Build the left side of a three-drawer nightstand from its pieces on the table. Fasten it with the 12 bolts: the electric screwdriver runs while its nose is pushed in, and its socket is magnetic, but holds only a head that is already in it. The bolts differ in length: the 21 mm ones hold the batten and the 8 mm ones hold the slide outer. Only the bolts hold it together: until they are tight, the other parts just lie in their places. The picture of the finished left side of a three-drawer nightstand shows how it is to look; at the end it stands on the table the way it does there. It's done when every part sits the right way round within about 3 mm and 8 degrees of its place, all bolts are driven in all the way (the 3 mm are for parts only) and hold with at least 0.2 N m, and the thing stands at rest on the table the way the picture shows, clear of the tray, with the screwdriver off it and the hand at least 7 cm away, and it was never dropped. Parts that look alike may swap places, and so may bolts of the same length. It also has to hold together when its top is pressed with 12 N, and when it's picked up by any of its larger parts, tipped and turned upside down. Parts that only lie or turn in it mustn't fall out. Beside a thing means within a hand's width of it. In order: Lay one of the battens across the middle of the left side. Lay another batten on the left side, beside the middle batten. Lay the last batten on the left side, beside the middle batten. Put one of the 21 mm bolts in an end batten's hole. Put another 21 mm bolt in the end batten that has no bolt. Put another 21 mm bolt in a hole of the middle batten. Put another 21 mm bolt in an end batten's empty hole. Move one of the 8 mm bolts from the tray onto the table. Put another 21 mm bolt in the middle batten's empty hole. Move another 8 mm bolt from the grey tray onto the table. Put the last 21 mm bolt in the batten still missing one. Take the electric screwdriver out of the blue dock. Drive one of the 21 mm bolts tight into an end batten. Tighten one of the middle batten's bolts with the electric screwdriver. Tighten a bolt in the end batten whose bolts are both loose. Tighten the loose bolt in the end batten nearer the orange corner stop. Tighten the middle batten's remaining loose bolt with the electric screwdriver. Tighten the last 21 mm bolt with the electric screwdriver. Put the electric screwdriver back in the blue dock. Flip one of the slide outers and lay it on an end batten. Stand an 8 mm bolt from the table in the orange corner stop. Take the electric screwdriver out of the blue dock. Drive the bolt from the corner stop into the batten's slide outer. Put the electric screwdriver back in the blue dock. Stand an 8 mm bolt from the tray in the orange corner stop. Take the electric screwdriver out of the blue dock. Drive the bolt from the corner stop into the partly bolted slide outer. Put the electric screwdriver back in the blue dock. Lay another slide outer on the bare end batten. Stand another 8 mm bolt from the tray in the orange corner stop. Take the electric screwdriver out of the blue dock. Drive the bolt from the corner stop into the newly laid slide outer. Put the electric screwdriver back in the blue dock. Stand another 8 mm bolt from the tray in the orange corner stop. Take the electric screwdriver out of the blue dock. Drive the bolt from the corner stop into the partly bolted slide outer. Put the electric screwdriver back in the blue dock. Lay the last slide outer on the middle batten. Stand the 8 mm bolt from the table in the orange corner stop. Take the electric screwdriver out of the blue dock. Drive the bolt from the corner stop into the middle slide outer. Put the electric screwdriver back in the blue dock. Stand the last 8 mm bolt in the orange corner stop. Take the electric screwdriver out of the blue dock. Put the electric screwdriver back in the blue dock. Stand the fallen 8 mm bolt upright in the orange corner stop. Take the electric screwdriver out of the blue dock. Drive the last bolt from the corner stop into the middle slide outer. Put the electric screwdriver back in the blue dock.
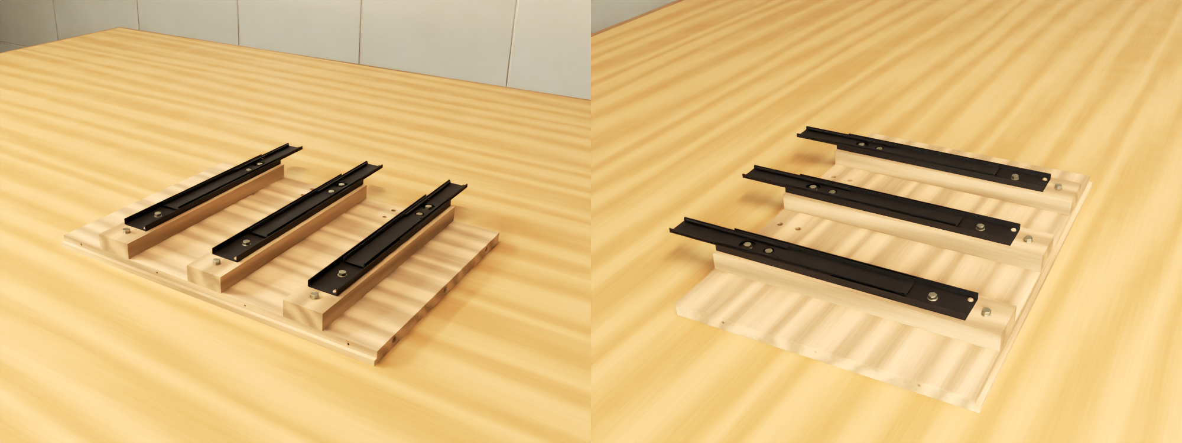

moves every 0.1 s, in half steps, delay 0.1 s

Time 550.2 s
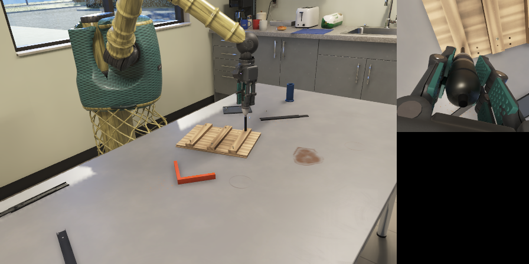C525 R542612560497600496448501586033e446487574

hold
hold
hold
hold
hold
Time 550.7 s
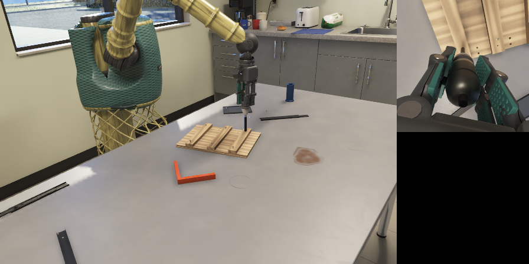C525 R542613560497600496448502586033e446487574

hold
hold
hold
hold
R498506502
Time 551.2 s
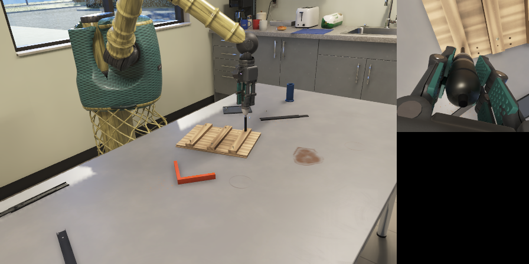C525 R542613560497600496448502586033e446487574

hold
R500506502
hold
R498506500
hold
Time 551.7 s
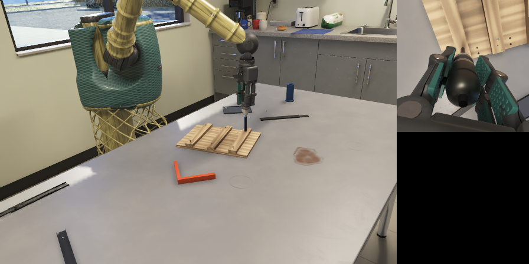C525 R543613560497600496448502586033e446487575

hold
hold
hold
hold
R498504500
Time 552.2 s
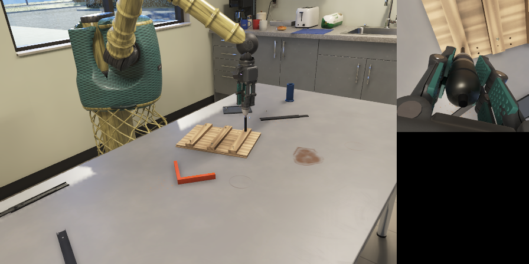C525 R542613560497600496448502586033e446487574

hold
hold
hold
hold
hold
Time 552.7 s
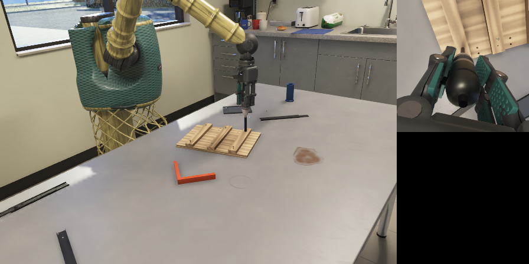C525 R542613560497600497448501586033e446487574

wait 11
R498502500500498502500
R498498500500494502500
R498498500
R498498502
R498494502
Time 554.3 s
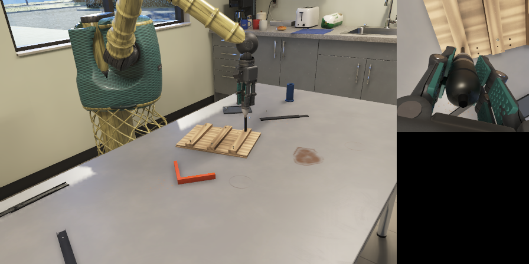C525 R542612560497600497446501584033e445487574

R498490502
R498484502
R498482502
hold
R500496502
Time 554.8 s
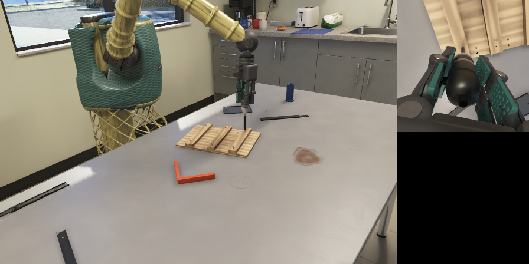C525 R542610560496600497446501584033e445486574

hold
hold
hold
hold
hold
hold
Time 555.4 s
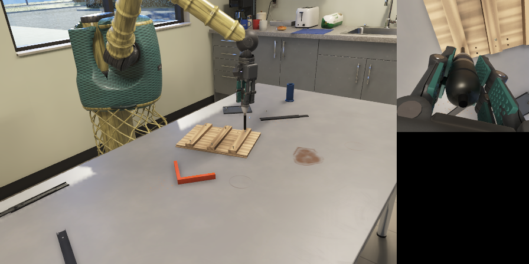C525 R542610560496600497446501584033e444486574

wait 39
R498492502
R498486502
R491482507500504498500e484492500
R482482515500508498500
R469484521500510500500
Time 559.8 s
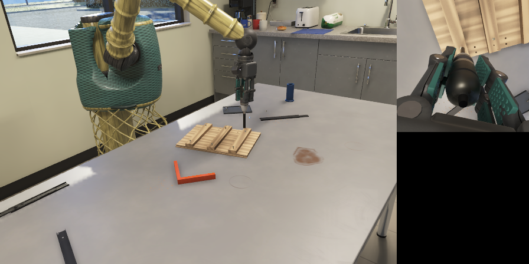C525 R540608562497600497449501586033e441484575

R461486524500514502500
R459490526500516502500
R460494528500516500500
R461500526500516500500
R465504523500514500500e484484512
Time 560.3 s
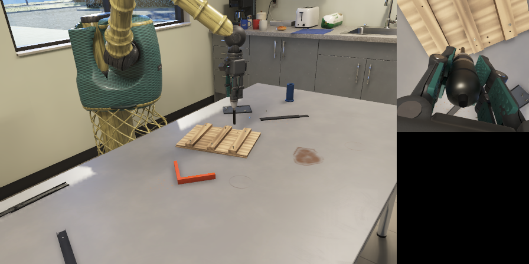C525 R529606568497600497462501592033e435477580

R474508516500510502500
R483510510500506502500
hold
hold
hold
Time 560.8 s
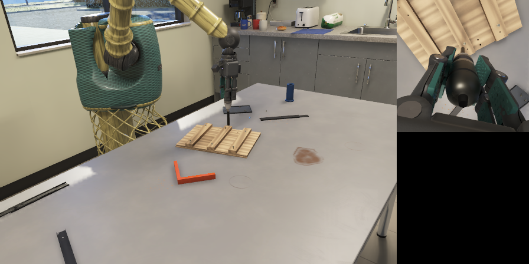C525 R525608571496600497466501594033e434476581

hold
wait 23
R498498500
R494498501
R490498499
R486500498500500498500
